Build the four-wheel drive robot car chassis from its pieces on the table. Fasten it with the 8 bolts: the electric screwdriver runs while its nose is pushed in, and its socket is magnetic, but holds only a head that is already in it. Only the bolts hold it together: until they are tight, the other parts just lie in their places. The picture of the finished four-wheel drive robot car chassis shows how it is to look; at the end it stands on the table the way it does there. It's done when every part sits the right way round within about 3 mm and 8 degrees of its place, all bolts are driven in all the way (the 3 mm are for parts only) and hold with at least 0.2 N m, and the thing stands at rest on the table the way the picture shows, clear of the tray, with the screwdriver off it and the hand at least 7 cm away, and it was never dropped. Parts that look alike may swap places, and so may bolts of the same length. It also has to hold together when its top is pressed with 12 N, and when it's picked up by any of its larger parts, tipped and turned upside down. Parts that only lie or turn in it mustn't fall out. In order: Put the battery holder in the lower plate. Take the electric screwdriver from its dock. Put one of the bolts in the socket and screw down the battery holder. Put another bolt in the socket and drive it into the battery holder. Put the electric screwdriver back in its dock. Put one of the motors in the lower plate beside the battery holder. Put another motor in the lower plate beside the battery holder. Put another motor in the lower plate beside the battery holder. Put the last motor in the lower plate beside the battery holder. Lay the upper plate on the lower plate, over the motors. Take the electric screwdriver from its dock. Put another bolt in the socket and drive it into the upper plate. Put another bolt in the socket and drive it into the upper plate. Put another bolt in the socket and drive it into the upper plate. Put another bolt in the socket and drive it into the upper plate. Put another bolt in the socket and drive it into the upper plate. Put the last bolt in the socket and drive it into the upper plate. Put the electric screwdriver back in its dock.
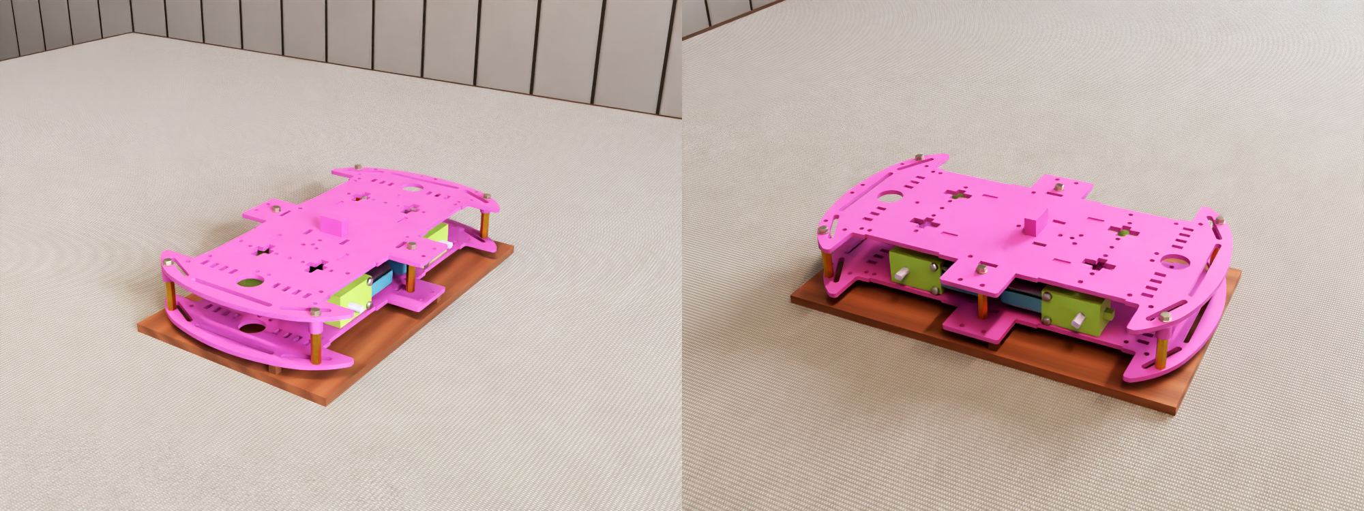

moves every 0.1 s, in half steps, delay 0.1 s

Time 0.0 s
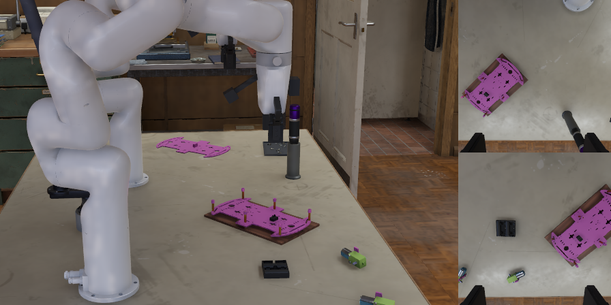C517 R527595615500600501492499600089e441528552 L502572703500600500492500600089e418530764

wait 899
R501502498500502500483
R500510494500510500500
R501524488500522500500
R501540480500540500500
R501554473500554500500
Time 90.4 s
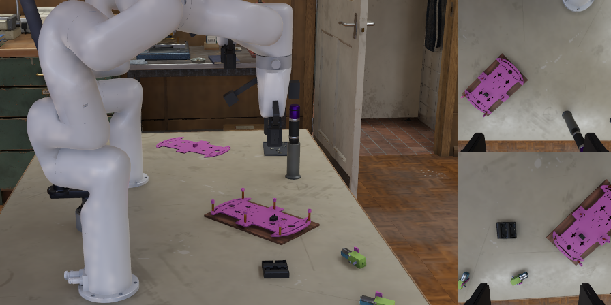C517 R527599613500600501504499600073e440528552 L502572703500600500492500600089e418530764

R502562469500560500500
R502566469500562500500
R500568467500564500500
R500566467501564498500
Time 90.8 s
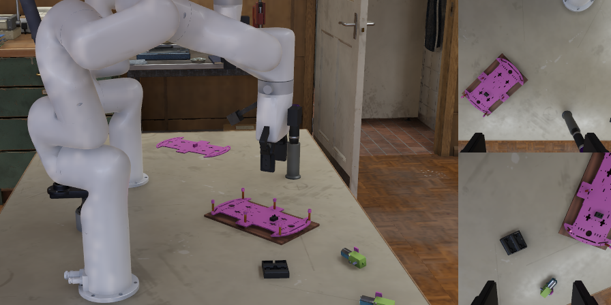C517 R527615605499600500555500584072e438528554 L502572703500600500492500600089e418530764

R503562466501564498500
R501564465500564500500
R499564465501564498500
R498564467501562498500
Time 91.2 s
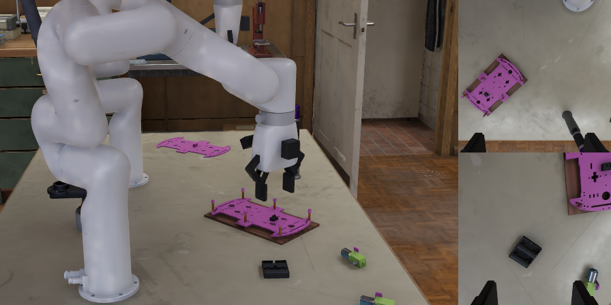C517 R528627599499600501585500553072e438527558 L502572703500600500492500600089e418530764

R498568467500562500500
R500566469500556500500
R502562476501540498500
R502556486501524498500
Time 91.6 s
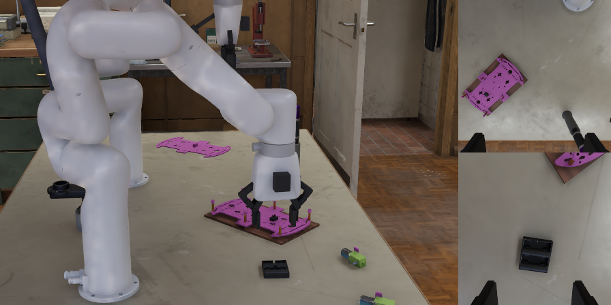C517 R528642592499600501599500511072e443526565 L502572703500600500492500600089e418530764

R502540494
R501524498501502498500
R500510500
hold
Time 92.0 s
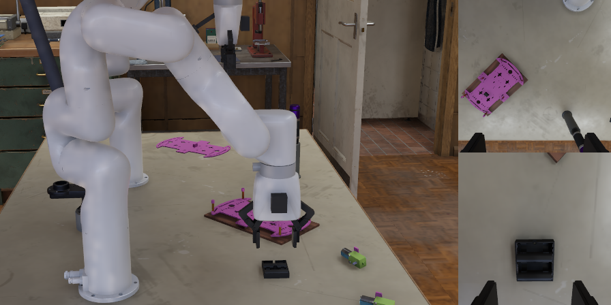C517 R528650590500600501600500503072e447526569 L502572703500600500492500600089e418530764

hold
hold
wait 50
R500504500
R501512502
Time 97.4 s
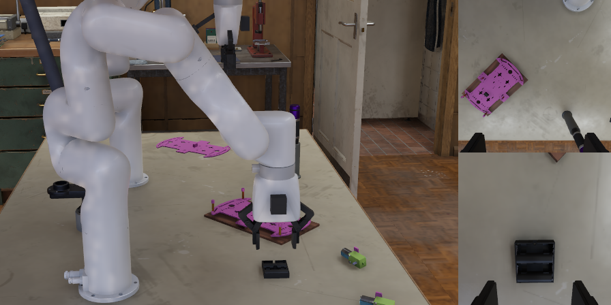C517 R528650590501600501600499503072e447526569 L502572703500600500492500600089e418530764

R499526504
R499540502499498502500
R500548500
R502542501
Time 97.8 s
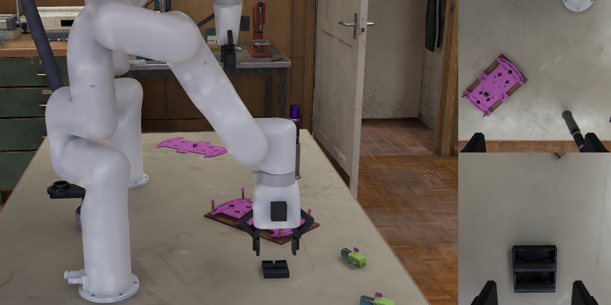C517 R528657591499600501600501504072e454527577 L502572703500600500492500600089e418530764

R500532500499500498500
R499524498
R498516499
hold
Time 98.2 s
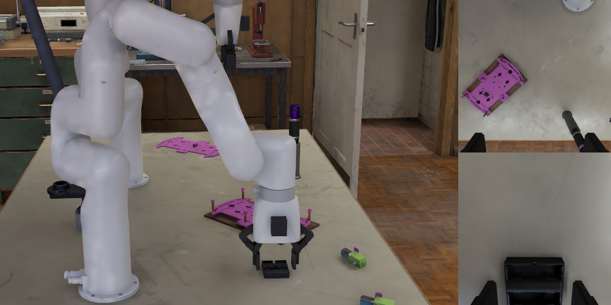C517 R528663591500600500600500504072e458528582 L502572703500600500492500600089e418530764

R500502500
hold
R500500500500500500471
hold
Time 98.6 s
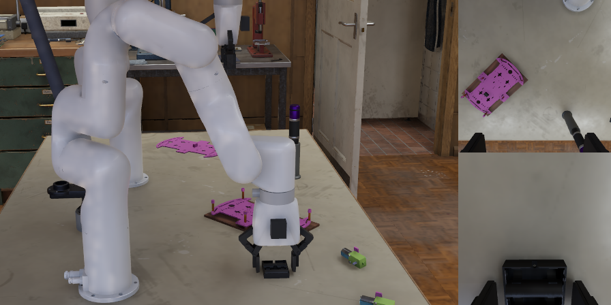C517 R528664591500600500600500504072e458528582 L502572703500600500492500600089e418530764

hold
hold
hold
hold
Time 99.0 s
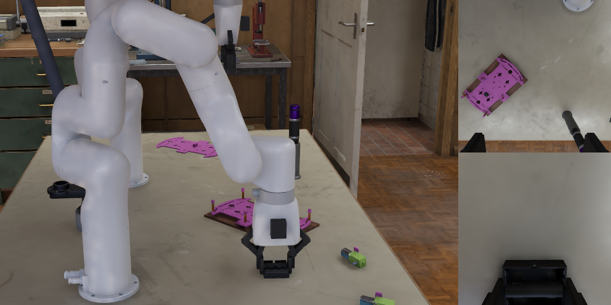C517 R528664591500600500600500504055e458528582 L502572703500600500492500600089e418530764

hold
hold
hold
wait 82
R500490500
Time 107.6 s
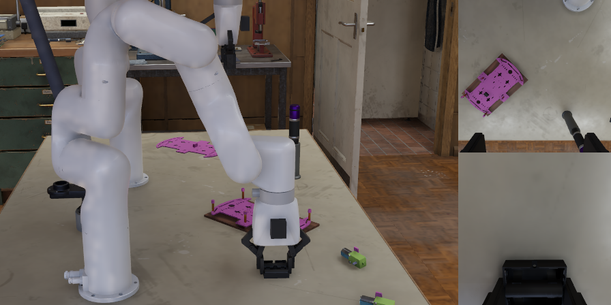C517 R528664591500600500600500504054e458528582 L502572703500600500492500600089e418530764

R500478500
R502458509502498501500
R499442518502494501500
R499438537500488500500
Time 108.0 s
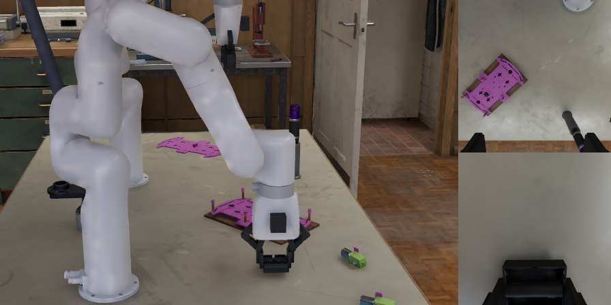C517 R528657592500600501600500505054e451526574 L502572703500600500492500600089e418530764

R495442557499482502500
R495444575498476501500
R493448581500474500500
R493456589500472500500
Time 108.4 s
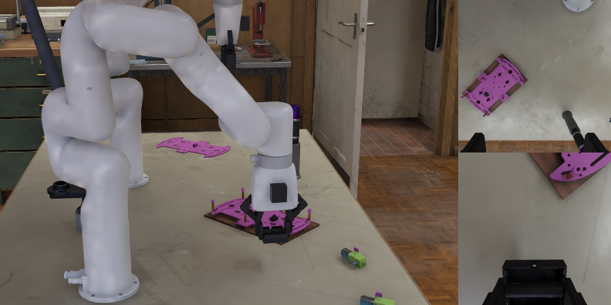C517 R527644605500600500598500520054e446525569 L502572703500600500492500600089e418530763

R494464587499472502500
R492474593499470502500
R496480594500470500500
R493494595500468500500
